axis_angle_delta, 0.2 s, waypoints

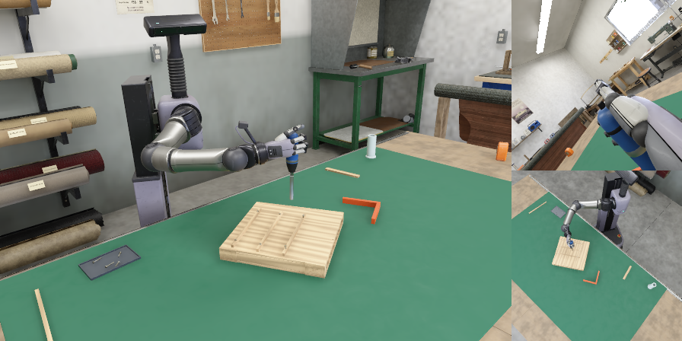R 406 -545 318, 71 69 12, 70 -72 4, 0, tips 56 80 66, 19 52 80, 4 47 78, -11 45 76. Base. Camera 144 -1642 654, 11 92 -37, 99 -14 -4

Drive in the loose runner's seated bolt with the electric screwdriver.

position: -2.2 -6.6 0.0; rotation: 0.01 0.00 -1.00 9.0; thumb: -0.1 0.1 0.0; index: 0.0 -0.2 -0.3; middle: 0.0 -0.1 -0.3; ring: 0.0 0.0 -0.1
base: 0.0 0.0 0.0
